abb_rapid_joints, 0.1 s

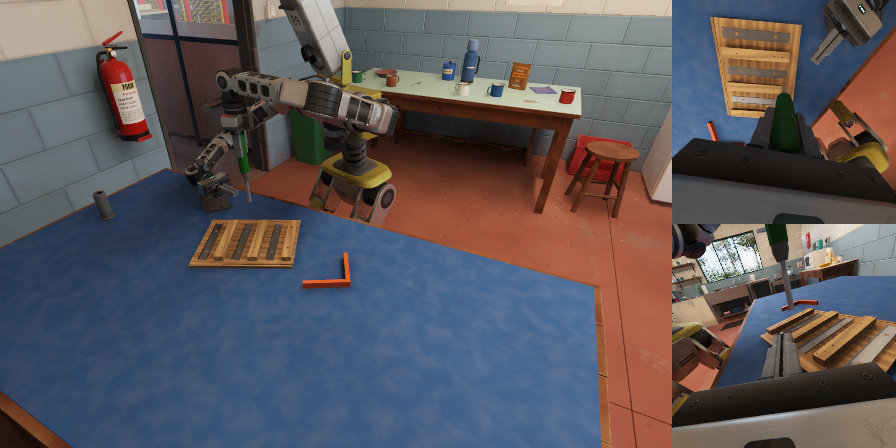R joints 39 49 -59 80 -27 74 -106, 408 -130 96, -17 99 -5, 99 17 0, 2. L joints 114 8 -93 84 -67 93 21, 411 -26 281, 0 1 -100, -82 -57 -1, 28. Torso joints 358. Base. Camera 977 959 734, -59 -60 -55, -71 70 -1
T_ROB_R: MoveAbsJ [38.5,49.4,-59.1,79.7,-27.5,74.1,-106.1], vmax, fine, tool0;
T_ROB_R: g_MoveTo 1.8;
T_ROB_L: MoveAbsJ [113.8,8.4,-93.4,84.4,-66.5,92.8,21.0], vmax, fine, tool0;
T_ROB_L: g_MoveTo 27.7;
Set_torso [357.7];
Set_base [0.0,0.0,0.0];

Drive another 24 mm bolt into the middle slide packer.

T_ROB_R: g_MoveTo 0.0;
T_ROB_L: MoveAbsJ [114.3,-0.6,-92.3,75.1,-65.8,93.9,20.9], vmax, fine, tool0;
T_ROB_L: g_MoveTo 0.0;
